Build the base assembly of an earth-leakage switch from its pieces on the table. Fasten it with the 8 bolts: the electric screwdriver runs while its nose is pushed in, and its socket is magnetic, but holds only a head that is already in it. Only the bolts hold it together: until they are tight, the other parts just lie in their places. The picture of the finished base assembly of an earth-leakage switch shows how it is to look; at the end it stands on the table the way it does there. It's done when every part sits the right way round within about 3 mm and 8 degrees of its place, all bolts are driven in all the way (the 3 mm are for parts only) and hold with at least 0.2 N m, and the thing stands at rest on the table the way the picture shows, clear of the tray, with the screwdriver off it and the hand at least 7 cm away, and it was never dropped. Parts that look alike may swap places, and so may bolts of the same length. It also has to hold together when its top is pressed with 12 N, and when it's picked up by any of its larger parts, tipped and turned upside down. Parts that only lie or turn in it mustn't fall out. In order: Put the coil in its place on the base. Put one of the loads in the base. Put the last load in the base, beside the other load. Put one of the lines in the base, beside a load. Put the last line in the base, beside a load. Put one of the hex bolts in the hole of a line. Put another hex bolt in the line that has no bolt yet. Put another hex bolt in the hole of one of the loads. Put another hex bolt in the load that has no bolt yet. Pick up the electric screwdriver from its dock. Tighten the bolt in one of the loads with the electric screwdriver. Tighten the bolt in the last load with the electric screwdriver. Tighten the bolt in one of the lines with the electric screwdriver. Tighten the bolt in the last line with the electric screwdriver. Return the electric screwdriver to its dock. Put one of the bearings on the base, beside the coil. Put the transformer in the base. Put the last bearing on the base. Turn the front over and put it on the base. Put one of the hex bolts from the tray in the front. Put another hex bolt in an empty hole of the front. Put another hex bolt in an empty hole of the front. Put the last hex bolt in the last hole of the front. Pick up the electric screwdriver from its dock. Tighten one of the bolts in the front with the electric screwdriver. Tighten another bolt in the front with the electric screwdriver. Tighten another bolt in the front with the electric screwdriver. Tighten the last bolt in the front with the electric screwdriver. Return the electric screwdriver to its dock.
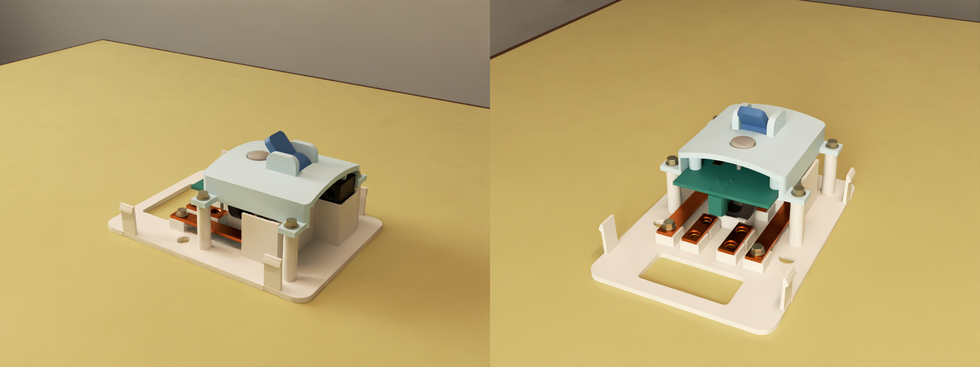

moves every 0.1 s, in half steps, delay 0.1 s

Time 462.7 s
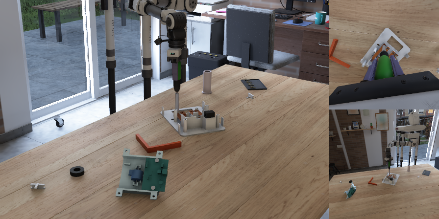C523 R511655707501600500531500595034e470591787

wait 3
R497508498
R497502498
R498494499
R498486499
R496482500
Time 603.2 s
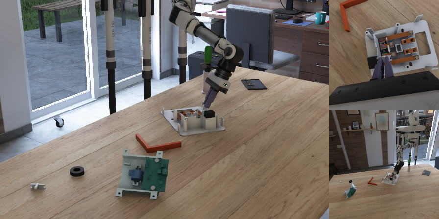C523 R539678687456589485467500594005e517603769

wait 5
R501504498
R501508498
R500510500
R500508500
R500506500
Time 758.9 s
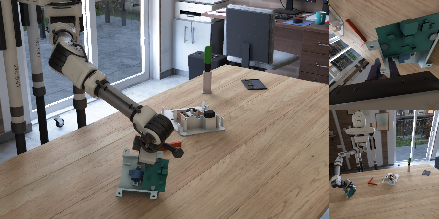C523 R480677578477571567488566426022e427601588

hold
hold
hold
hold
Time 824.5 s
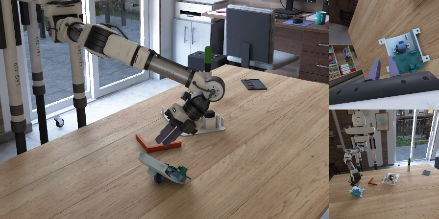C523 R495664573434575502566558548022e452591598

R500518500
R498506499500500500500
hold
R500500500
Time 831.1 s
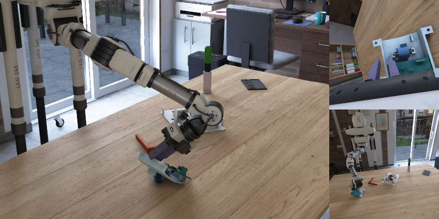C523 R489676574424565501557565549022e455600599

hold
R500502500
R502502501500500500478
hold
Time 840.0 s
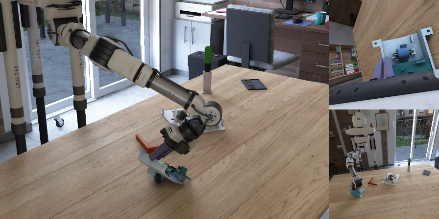C523 R488677574425566502558565549006e455600599

R501448498
R500434500498500499500
R501430503497502501500e490452497
R501436505490506501500
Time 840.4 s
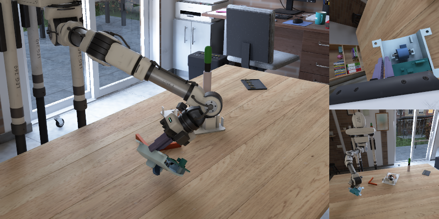C523 R488667573425566501558566549005e452594598

R504448509479512500500
R506466513467520502500e502468508
R507480516455526502500
R508492518446530501500
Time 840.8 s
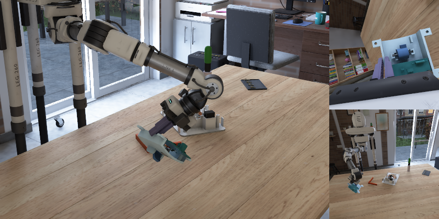C523 R489656575424565496561574528005e452585599

R509496521443534499500e515482513
R508498523439534497500
R509496521437532496500
R510496522438532495500
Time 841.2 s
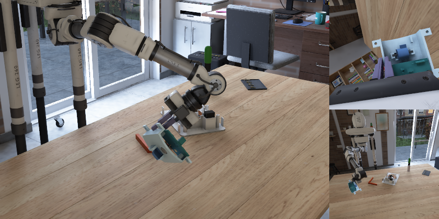C523 R491655580422562487563575479005e455581601

R509498521438532495500e521486516
R509498521438532492500
R509498524436530491500
R509502524439528490500e525492521
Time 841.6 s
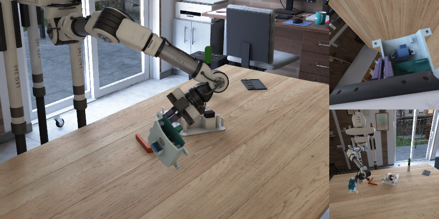C523 R492655584421558479557555439005e459579604

R507512520441528489500
R507524516449524489500
R506536513459518491500
R506544510469512494500
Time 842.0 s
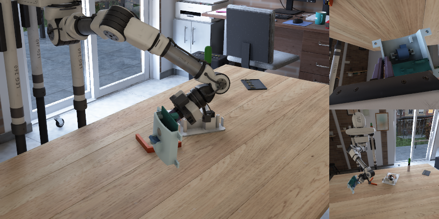C523 R494657588420553471544519412005e464579608

R503548506477508496500e521528512
R501548505486504497500
R501548503492502498500
R500550500497502498500
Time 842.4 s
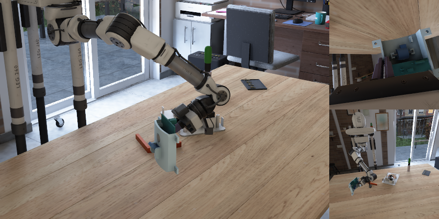C523 R495669590420551467539501408005e468588610

R501548498
R500542500e512528507
R501530503
R501516503
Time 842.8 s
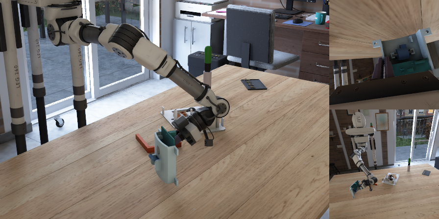C523 R495678590420551468538500407005e470593610

hold
R500500500497500501500
R500498500
hold
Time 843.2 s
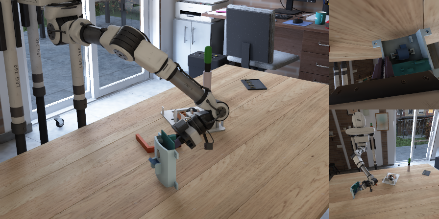C523 R495681590420551467538500407005e470595611

hold
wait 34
R500502500
R500506500
R500508500
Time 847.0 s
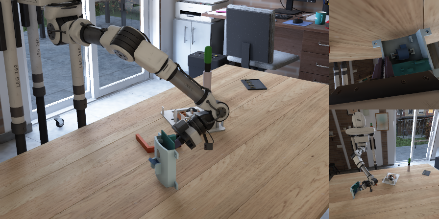C523 R495681590420551467538500407005e471596611

R500508500
R500506500
R500504500
R500502500
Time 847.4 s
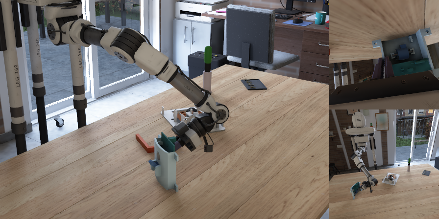C523 R495683590420551467538500407005e471597611

R500502500
R500502500
R500502500
R500502500
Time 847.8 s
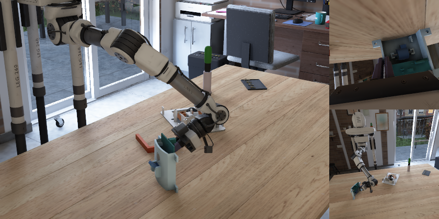C523 R495683590420551467538500407005e471597611

R500502500
hold
R500498500
hold
hold
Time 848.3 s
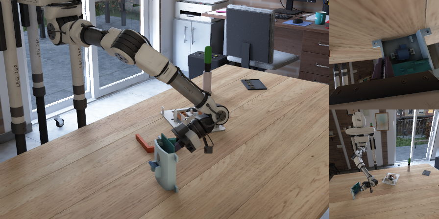C523 R495684590420550467538499407005e471598611

hold
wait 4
R501500498500500500514
hold
hold
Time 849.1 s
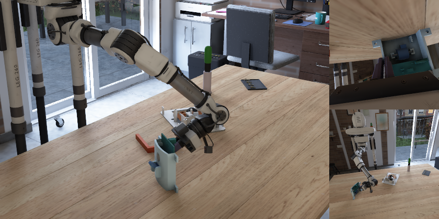C523 R495683590420551467538500407005e471598611

hold
hold
hold
R502500501
R507496504
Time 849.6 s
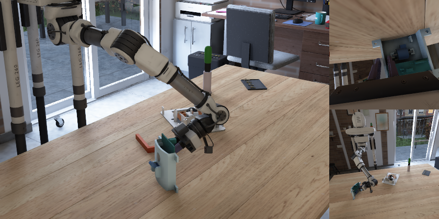C523 R495683590420551467538500407019e471598611

R515492506
R522486510
R524484511
R521488507
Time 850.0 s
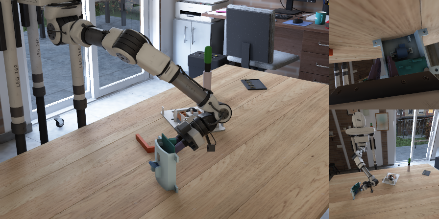C523 R498681592420551467538500407019e473598613

R511492504
R505496503
hold
hold
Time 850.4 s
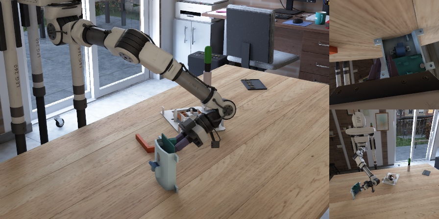C523 R501680593420551467538500407019e474598614

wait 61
R500498500
R500488500
R500474500
R501456498
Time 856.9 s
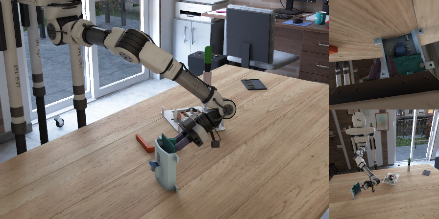C523 R501678593420551467538500407019e473596614

R500440500e491454495
R498432499
R498428499
R498428499e486446497
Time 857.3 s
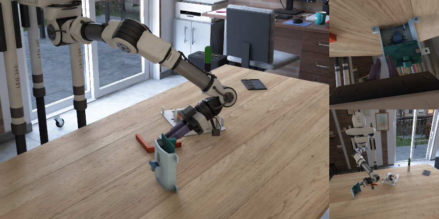C523 R501665593420551467538500408019e471586612

R498430499502502497500
R496432495503502490500
R493436489506500485540
R488446481509500475540e441432478
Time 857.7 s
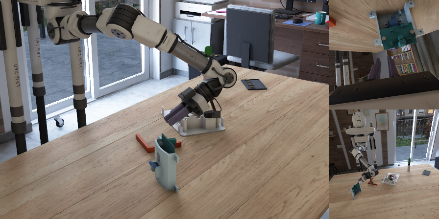C523 R500652592422554468537499407019e467576611

R484458479514500467540
R482474478515500462540e411460458
R483488477516502461534
R484500475516502461500e405490457
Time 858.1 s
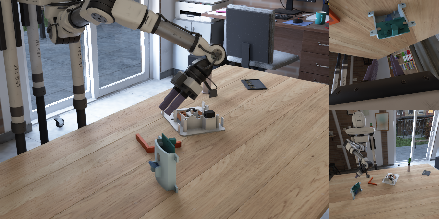C523 R497643588437573473538499407042e451564604

R485504478516500461500e400510454
R485504478517500462500e393532453
R484504475516500461500
R484504475516502461500
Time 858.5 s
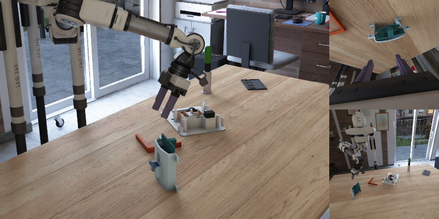C523 R493643582464592485537499407062e424567593

R485504478516500461500
R485506478516500461500
R485510478516500461500
R487520479517500462500
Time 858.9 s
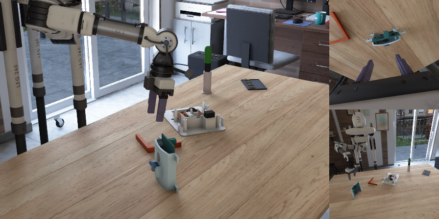C523 R490644577493600496537499407062e403572590

R487528479515500465500
R489536482512502470500
R491542488508502477500
R495546493506500485500e468542500
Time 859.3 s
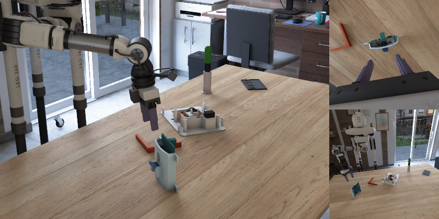C523 R488650573517598506536500407062e389585589

R497548494504500489500
R498550496
R499546497501500498500
R500534500e501514498
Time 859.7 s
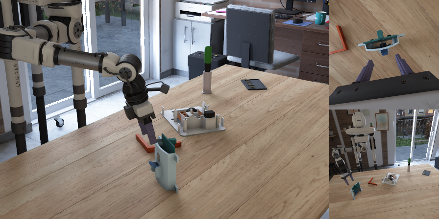C523 R487661572524597509536500407062e386592589

R500522500
R497510501
hold
R500500500
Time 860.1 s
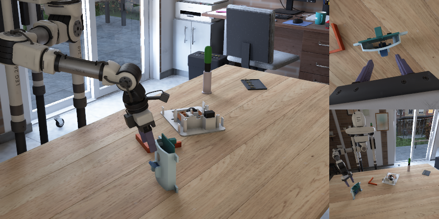C523 R487665572524597509536500407062e386593589

hold
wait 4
R500496500
hold
hold
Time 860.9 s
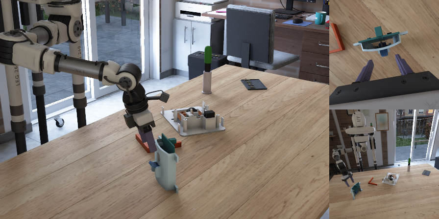C523 R487665572524597509536500407062e386593589

hold
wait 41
R498502499502500497500
R497506498503500490500
R494510499505500482500
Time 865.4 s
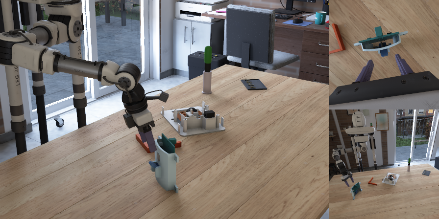C523 R487665572526596510536500407062e386593589

R492516498510500474500
R487520495513500469500
R485522494513502466500
R489522496513502466500e449572533
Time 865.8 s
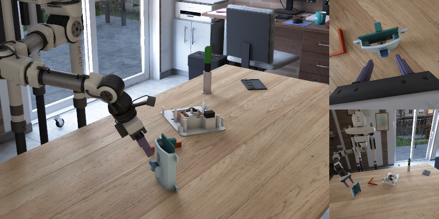C523 R484669571547586518535500407062e373608594

R495522497510500471500
R501522498507500479500
R511526504
R518530508502500497500
